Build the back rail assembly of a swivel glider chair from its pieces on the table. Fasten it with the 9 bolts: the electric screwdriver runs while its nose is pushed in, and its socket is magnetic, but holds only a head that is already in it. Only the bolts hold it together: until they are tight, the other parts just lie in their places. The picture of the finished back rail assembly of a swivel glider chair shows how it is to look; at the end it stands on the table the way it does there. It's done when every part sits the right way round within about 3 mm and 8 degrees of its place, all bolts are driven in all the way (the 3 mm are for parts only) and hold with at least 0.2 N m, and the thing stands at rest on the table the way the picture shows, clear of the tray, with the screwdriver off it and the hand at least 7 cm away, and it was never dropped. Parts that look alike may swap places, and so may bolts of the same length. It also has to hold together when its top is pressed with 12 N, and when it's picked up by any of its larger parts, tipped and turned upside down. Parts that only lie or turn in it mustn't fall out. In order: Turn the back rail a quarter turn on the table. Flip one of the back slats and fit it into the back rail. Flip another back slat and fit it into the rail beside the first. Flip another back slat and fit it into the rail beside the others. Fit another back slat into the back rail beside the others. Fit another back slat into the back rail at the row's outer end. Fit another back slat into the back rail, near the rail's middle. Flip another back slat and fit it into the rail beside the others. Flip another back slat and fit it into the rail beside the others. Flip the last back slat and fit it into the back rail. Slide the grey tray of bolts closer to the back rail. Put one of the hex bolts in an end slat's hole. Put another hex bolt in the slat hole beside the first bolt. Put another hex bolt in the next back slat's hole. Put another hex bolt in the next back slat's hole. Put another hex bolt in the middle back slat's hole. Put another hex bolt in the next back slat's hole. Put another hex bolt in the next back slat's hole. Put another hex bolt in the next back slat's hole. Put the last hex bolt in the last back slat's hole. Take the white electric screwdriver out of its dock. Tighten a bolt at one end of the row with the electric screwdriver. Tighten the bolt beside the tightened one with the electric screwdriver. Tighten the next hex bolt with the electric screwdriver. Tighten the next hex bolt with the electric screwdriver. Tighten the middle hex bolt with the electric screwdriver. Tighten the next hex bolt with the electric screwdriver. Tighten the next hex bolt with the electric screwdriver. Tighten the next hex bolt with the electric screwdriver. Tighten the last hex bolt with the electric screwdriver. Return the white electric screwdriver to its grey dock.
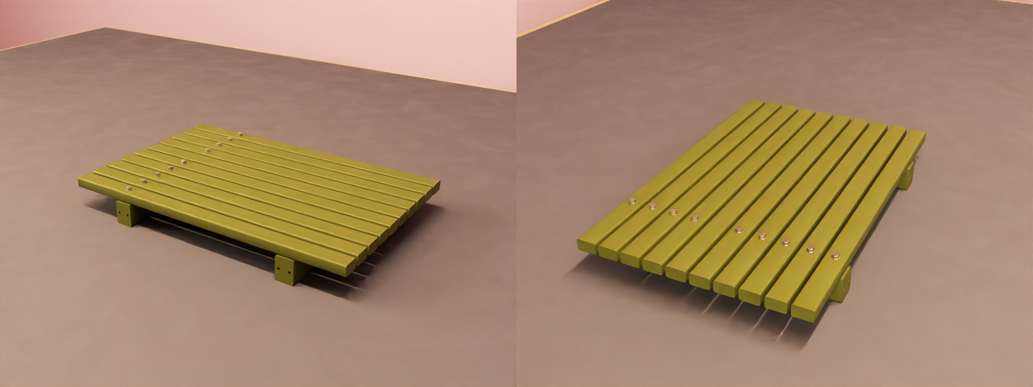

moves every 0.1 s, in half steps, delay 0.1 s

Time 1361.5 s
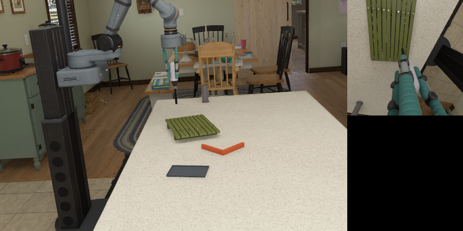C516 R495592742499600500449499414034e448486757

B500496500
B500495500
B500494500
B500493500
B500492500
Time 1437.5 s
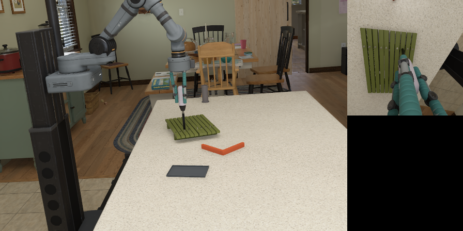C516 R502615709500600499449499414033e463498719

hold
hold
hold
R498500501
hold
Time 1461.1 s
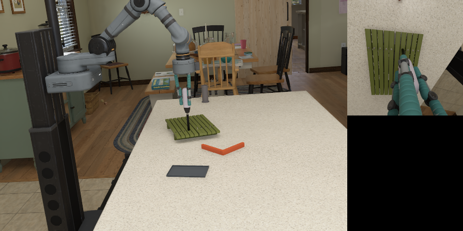C516 R507618710500600500449500414033e467502719

hold
hold
hold
R500514500
hold
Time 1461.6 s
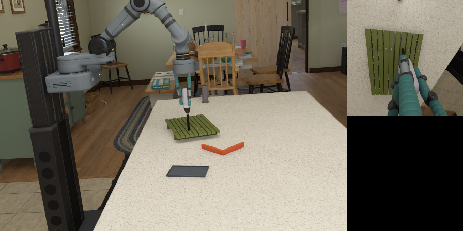C516 R507618710500600500449500414033e467502719

R500512500
hold
hold
hold
R500514500
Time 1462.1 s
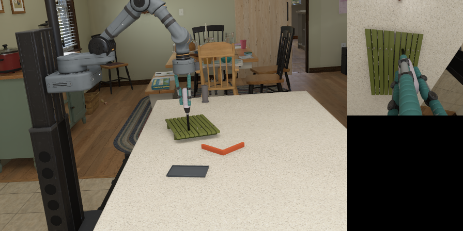C516 R507618710500600500449500414033e467502719

hold
hold
hold
hold
hold
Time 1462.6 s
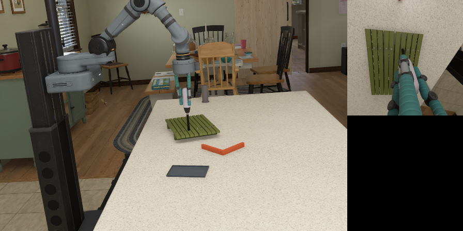C516 R507618710500600500449500414033e467502719

hold
hold
hold
hold
hold
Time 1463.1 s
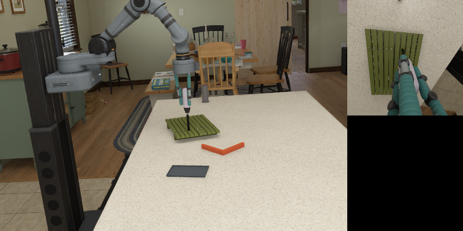C516 R507618710500600500449500414033e467502719

hold
hold
hold
hold
hold
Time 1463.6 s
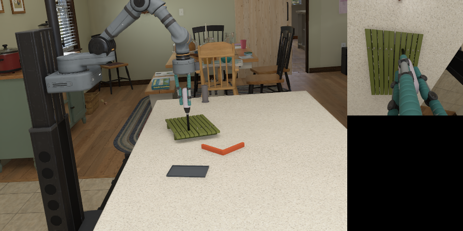C516 R507618710500600500449500414033e467502719

hold
hold
hold
hold
hold
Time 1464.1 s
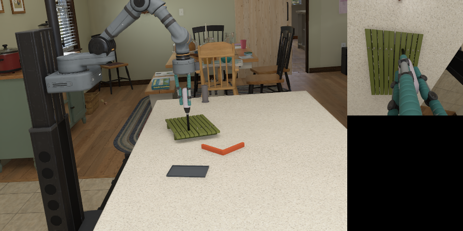C516 R507618710500600500449500414033e467502719

hold
hold
hold
hold
hold
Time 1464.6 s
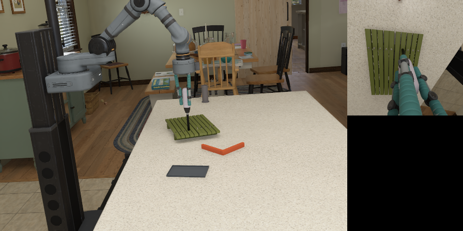C516 R507618710500600500449500414033e467502719

hold
hold
hold
hold
hold
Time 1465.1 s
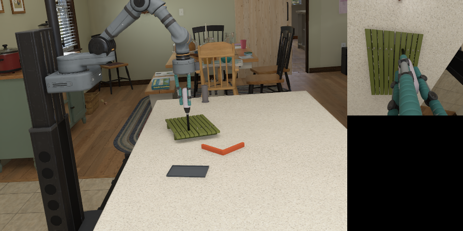C516 R507618710500600500449500414033e467502719

hold
hold
hold
hold
hold
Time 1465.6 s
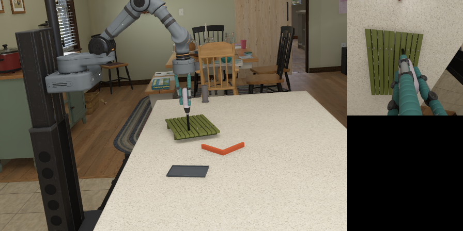C516 R507618710500600500449500414033e467502719

hold
hold
hold
hold
hold
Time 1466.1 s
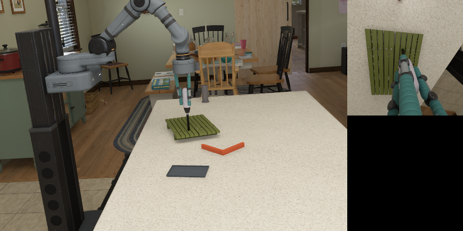C516 R507618710500600500449500414033e467502719

hold
hold
hold
hold
hold
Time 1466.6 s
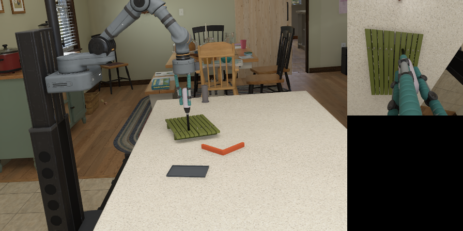C516 R507618710500600500449500414033e467502719

hold
hold
hold
hold
hold
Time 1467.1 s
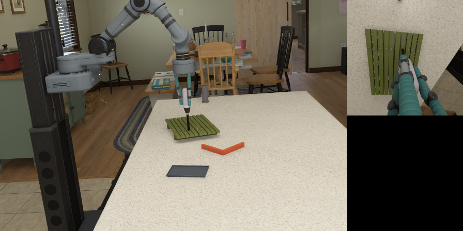C516 R507618710500600500449500414033e467502719

R500512500
R500502500
R499490498
R499482498
R500478500
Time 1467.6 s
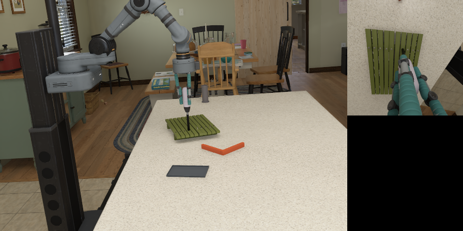C516 R507617710500600500449500414033e466501719

R504474500
R509478501
R515484500
R517492499
R522496500
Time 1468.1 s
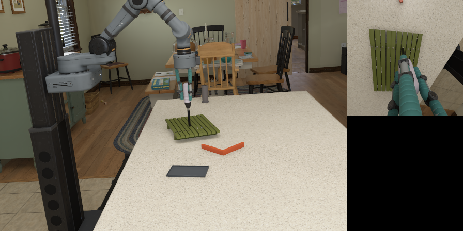C516 R509612710500600500449499414033e466500720

R522498501
R522498501
R522498500
R520498500
R518498501
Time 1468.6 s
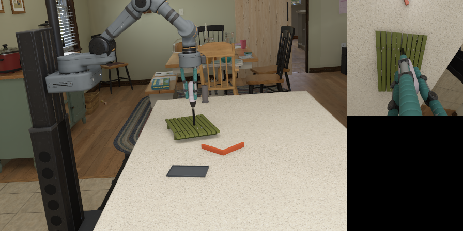C516 R515612710499600500449499414033e469504720

R513498501
R507500501
R503498501
hold
R500498500
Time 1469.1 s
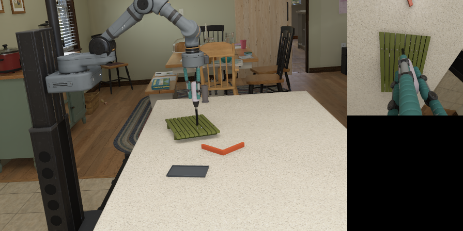C516 R518612710500600500449500414033e470505720

hold
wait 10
R498502505
R497504508
R499504507
R498502505
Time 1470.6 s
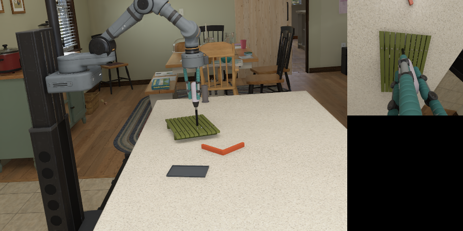C516 R518613711500600500449499414033e470505720

R497504503
R499504503
R500506504
R500504504
R498504501
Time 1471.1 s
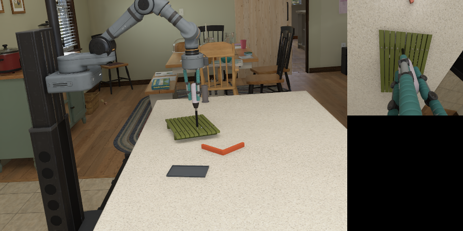C516 R517614712500600500449500414033e471506721

hold
R500502500
R500502500
R500502500
R500502500
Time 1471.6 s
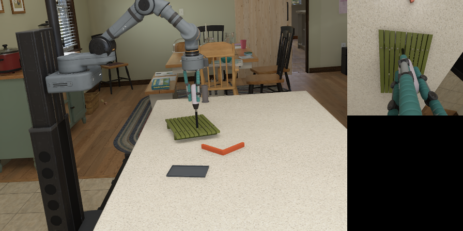C516 R517616712500600500449500414033e471506721

hold
R500498500
hold
hold
hold
